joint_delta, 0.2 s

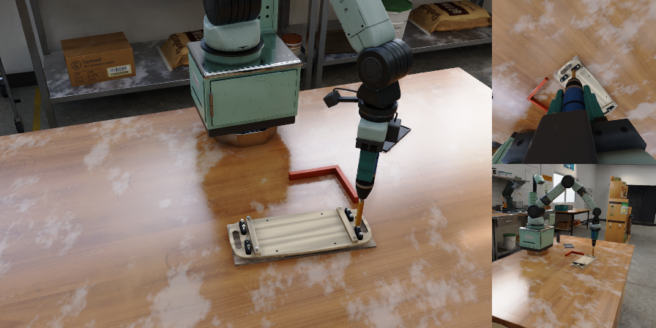R joints -7 41 11 98 -11 41 -28, 492 105 947, 1 1 -100, 79 -61 0, 36. Camera 1178 -361 1541, -77 24 -59, 30 95 0

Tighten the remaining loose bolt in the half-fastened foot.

R499500500498500502501491
